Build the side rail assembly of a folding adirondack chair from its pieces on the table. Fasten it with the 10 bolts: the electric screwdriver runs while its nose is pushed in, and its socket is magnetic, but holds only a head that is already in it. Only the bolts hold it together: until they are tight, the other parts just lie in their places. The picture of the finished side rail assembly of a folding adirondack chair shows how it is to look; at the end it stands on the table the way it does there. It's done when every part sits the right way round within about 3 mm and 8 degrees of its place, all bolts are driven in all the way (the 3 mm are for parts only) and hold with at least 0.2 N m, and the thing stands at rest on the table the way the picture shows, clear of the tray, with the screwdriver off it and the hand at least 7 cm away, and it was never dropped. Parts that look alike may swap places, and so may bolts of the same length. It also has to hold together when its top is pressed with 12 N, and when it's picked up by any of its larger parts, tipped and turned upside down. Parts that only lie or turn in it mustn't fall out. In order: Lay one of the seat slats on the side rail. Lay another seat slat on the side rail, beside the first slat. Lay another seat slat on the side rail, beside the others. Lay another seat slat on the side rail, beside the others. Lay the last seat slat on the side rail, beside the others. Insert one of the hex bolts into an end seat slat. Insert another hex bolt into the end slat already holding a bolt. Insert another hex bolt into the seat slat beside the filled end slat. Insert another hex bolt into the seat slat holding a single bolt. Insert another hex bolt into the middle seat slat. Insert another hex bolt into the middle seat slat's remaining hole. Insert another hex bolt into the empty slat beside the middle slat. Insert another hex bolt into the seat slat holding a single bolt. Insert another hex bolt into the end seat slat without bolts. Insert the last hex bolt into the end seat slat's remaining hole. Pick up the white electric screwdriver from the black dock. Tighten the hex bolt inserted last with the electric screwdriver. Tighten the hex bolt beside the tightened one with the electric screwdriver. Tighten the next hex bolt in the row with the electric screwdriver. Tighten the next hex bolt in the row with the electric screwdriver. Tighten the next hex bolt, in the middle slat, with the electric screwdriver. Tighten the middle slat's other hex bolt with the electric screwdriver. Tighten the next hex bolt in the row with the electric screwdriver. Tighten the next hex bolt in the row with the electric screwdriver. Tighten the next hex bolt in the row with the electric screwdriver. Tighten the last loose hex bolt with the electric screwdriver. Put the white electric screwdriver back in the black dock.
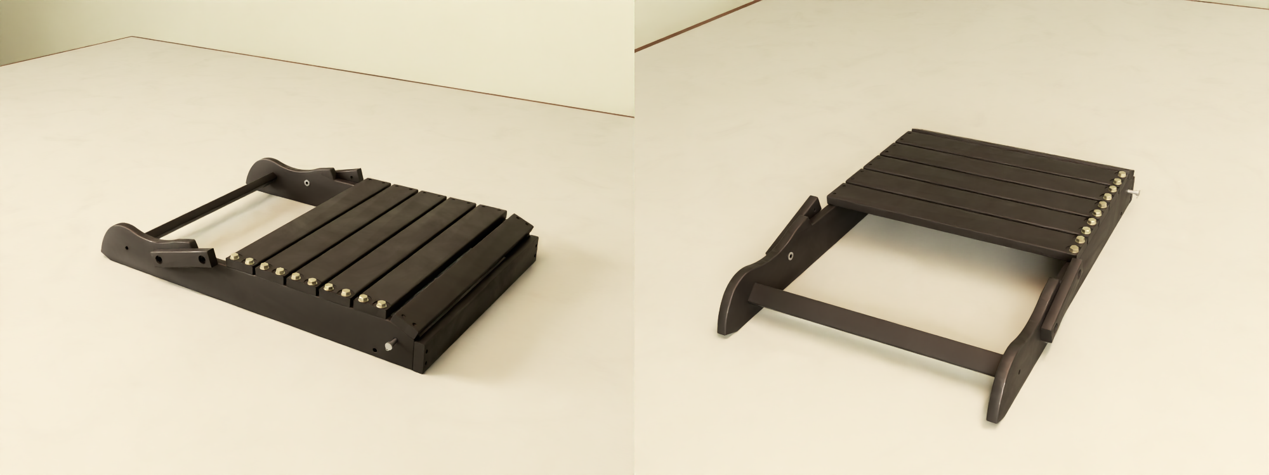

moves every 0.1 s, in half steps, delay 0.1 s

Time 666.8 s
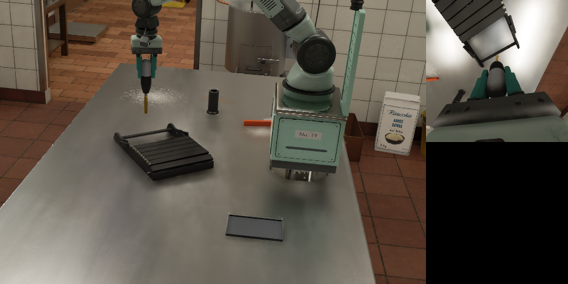C525 R459666719500600500401500484034e520563690

R541486592502530499500
R546490589500530500500
R549492590500530500500
R550496589500530500500
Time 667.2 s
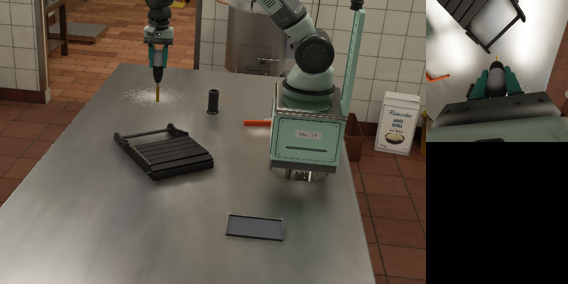C525 R468663739500600500400500506034e523561698

R555494586500530500500
R563492586500530500500
R567492582500530500500
R566492575500530500500
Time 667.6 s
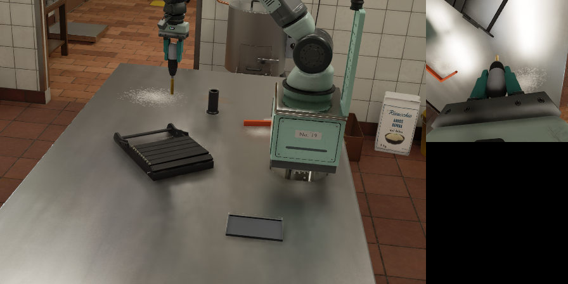C525 R478663754500600500403500525034e525560704

R566494573502530499500
R572496574502532499500
R574500570500532500500
R578500564500530500500
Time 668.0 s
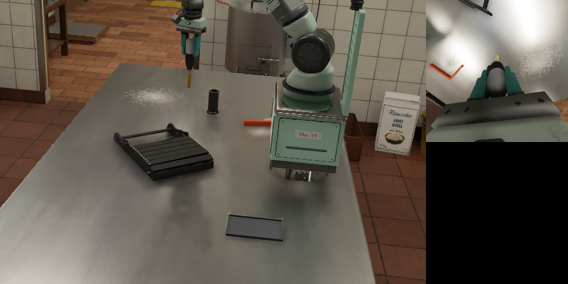C525 R495662771500600500412500548034e530560713

R582504559500530500500
R574508550500526500500
R559510540500522500500
R537508525502514499500
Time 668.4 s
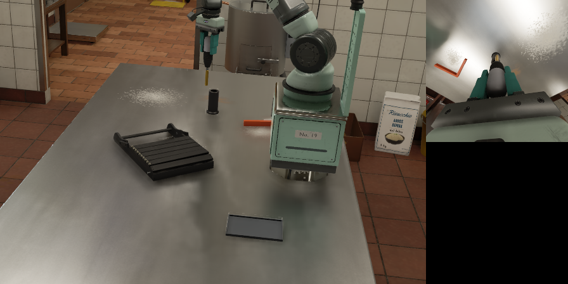C525 R509663782500600500422500563034e532560718

R519506512502508499500
R506502503
R503500501
hold
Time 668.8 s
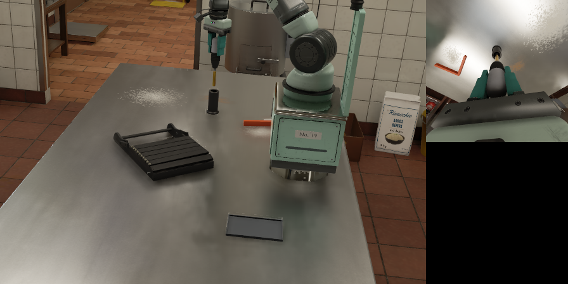C525 R514665785500600500427500568034e533560720

hold
hold
R500506500
R502516499
R503530498
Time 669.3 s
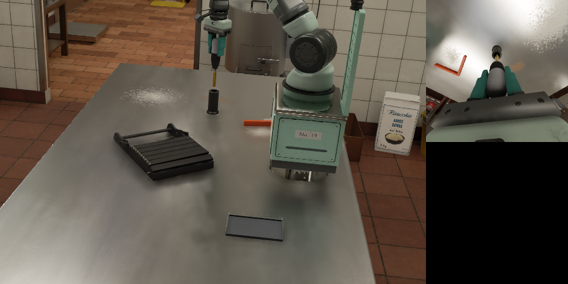C525 R514666785500600500427500568034e533560720

R502542499
R499548498498500501500
R499550498
R500554500
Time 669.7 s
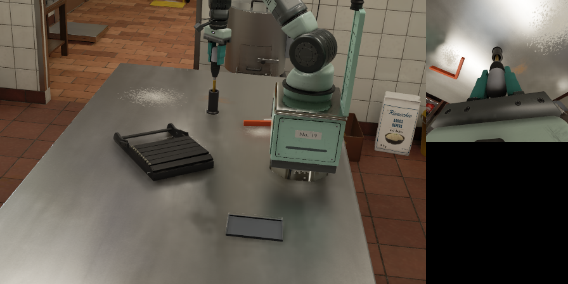C525 R514675785500600500427500568034e531564723

R502554499
R500550500
R501540502
R501528502
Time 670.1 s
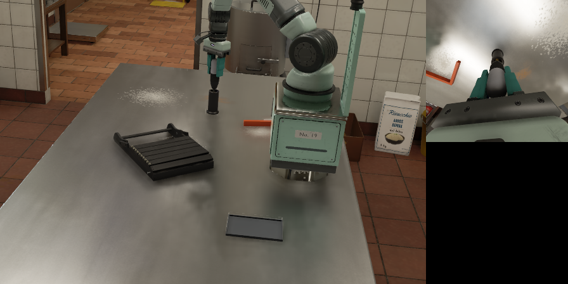C525 R515686785500600500427500568034e528569728

R500518500
R500510500
hold
R502502499
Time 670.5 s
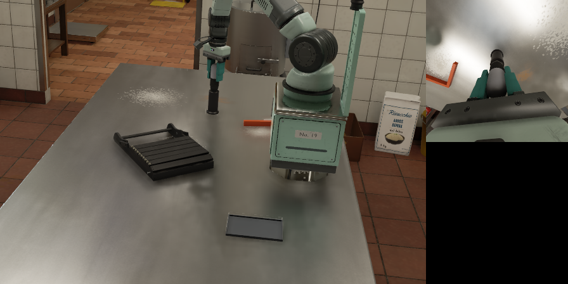C525 R515690785500600501427499568034e527572730

hold
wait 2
R502500499500500500524
R502502499
hold
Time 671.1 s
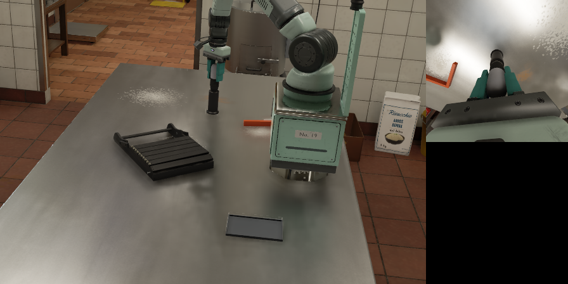C525 R515690785499600501427499568034e527572730

hold
hold
hold
hold
hold
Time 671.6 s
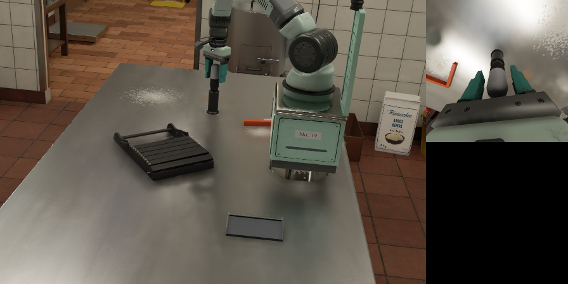C525 R515690785499600500427499568058e527572730

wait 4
R500498500
R500492500
R500482500
R502468499
R502454499
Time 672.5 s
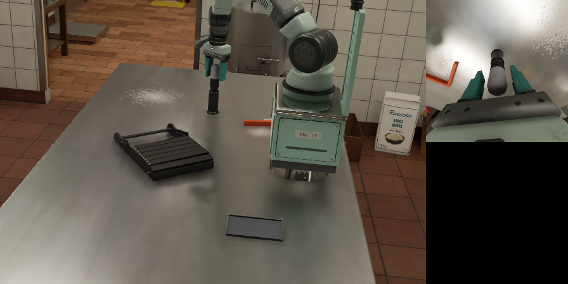C525 R515686785499600500427499568058e528570729

R499440498
R497434499
R498438501
R498448501
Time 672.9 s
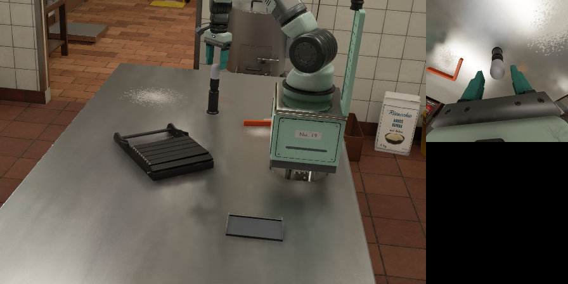C525 R515675785499600500427499568058e531565725

R500466500
R500480500
R500492500
hold
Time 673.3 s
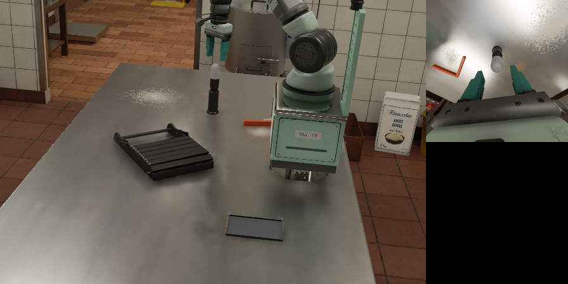C525 R515668785499600500427499568058e533561722

R500500500
hold
hold
hold
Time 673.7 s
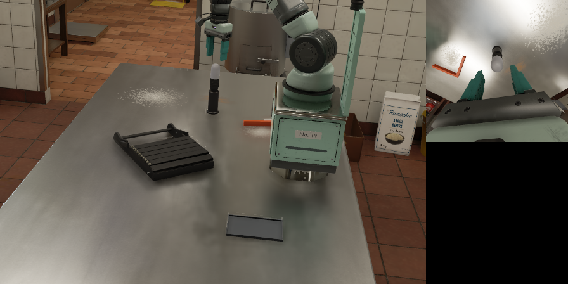C525 R515668785499600500427499568058e533561722

hold
hold
hold
hold
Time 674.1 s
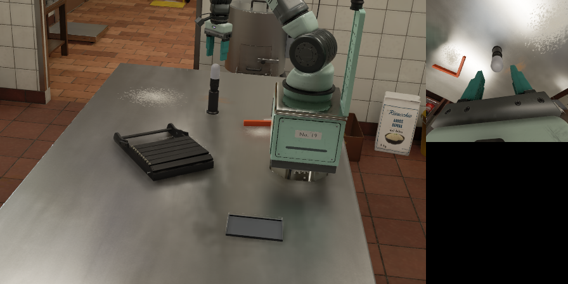C525 R515668785499600500427499568058e533561722

done
